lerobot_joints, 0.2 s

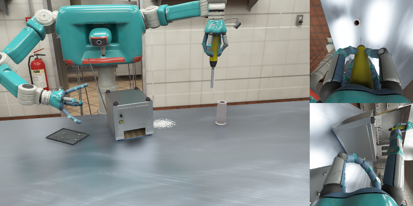R joints 38 41 -54 81 137 -48 -36, 452 -80 889, -1 97 -26, 85 14 51, 0, tips 0 -5 111, 82 0 119, 0 5 111, -76 0 122. L joints 76 76 -63 80 -84 97 65, 502 456 1081, -1 0 -100, 71 70 0, 25, tips 0 18 122, 19 0 123, 0 -20 123, -20 0 123. Torso joints 488. Base. Camera 1456 86 1229, -93 13 -33, 14 99 -2
{"right_j1.pos": 37.6, "right_j2.pos": 41.3, "right_j3.pos": -54.2, "right_j4.pos": 81.3, "right_j5.pos": 136.8, "right_j6.pos": -48.0, "right_j7.pos": -35.6, "right_grip.pos": 0, "right_thumb_x.pos": 0.0, "right_thumb_y.pos": -5.0, "right_thumb_z.pos": 111.3, "right_index_x.pos": 82.0, "right_index_y.pos": 0.0, "right_index_z.pos": 119.3, "right_middle_x.pos": 0.0, "right_middle_y.pos": 5.5, "right_middle_z.pos": 111.5, "right_ring_x.pos": -75.7, "right_ring_y.pos": 0.0, "right_ring_z.pos": 121.7, "left_j1.pos": 75.8, "left_j2.pos": 75.9, "left_j3.pos": -63.3, "left_j4.pos": 79.6, "left_j5.pos": -84.0, "left_j6.pos": 96.7, "left_j7.pos": 65.2, "left_grip.pos": 20, "left_thumb_x.pos": 0.0, "left_thumb_y.pos": 18.3, "left_thumb_z.pos": 122.5, "left_index_x.pos": 19.0, "left_index_y.pos": 0.0, "left_index_z.pos": 123.1, "left_middle_x.pos": 0.0, "left_middle_y.pos": -20.2, "left_middle_z.pos": 122.6, "left_ring_x.pos": -19.6, "left_ring_y.pos": 0.0, "left_ring_z.pos": 122.8, "t1.pos": 487.9, "forward.pos": 0.0, "left.pos": 0.0, "turn_left.pos": 0.0}

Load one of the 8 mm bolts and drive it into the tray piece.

{"right_j1.pos": 34.4, "right_j2.pos": 38.4, "right_j3.pos": -51.0, "right_j4.pos": 79.5, "right_j5.pos": 140.3, "right_j6.pos": -49.7, "right_j7.pos": -24.7, "right_grip.pos": 0, "right_thumb_x.pos": 0.0, "right_thumb_y.pos": 3.7, "right_thumb_z.pos": 104.3, "right_index_x.pos": 81.9, "right_index_y.pos": 0.0, "right_index_z.pos": 119.4, "right_middle_x.pos": 0.0, "right_middle_y.pos": -7.5, "right_middle_z.pos": 100.5, "right_ring_x.pos": -75.4, "right_ring_y.pos": 0.0, "right_ring_z.pos": 121.8, "left_j1.pos": 75.9, "left_j2.pos": 75.9, "left_j3.pos": -63.3, "left_j4.pos": 79.7, "left_j5.pos": -84.0, "left_j6.pos": 96.8, "left_j7.pos": 65.3, "left_grip.pos": 8, "left_thumb_x.pos": 0.0, "left_thumb_y.pos": -7.7, "left_thumb_z.pos": 105.4, "left_index_x.pos": -20.1, "left_index_y.pos": -3.0, "left_index_z.pos": 94.1, "left_middle_x.pos": -1.0, "left_middle_y.pos": 19.8, "left_middle_z.pos": 88.6, "left_ring_x.pos": 19.4, "left_ring_y.pos": -3.0, "left_ring_z.pos": 93.8, "t1.pos": 488.1, "forward.pos": 0.1, "left.pos": 0.0, "turn_left.pos": 0.0}
